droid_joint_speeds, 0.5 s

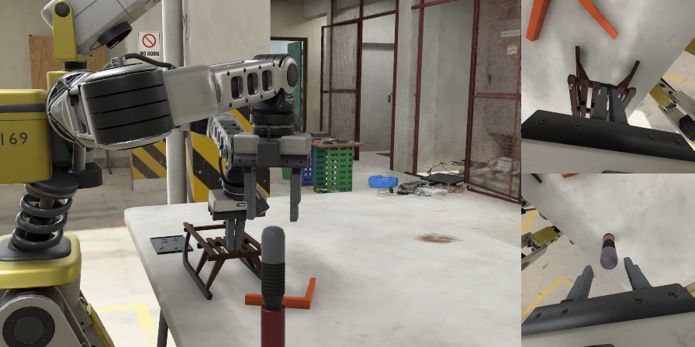R joints 133 86 -122 128 -81 97 -19, 312 -345 249, 0 0 -100, 87 -50 0, 56. L joints 83 -3 -101 91 -96 97 5, 339 -34 110, 0 30 -95, -100 -1 0, 6. Torso joints 410. Base. Camera 22 -1134 447, 32 93 -16, 95 -32 0

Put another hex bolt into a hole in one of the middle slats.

[0.00, 0.00, 0.00, 0.00, 0.00, 0.00, 0.00, 0.49, -0.02, 0.00, -0.02, -0.01, -0.02, -0.02, 0.00, 0.97, 0.000, 0.000, 0.000, 0.000]
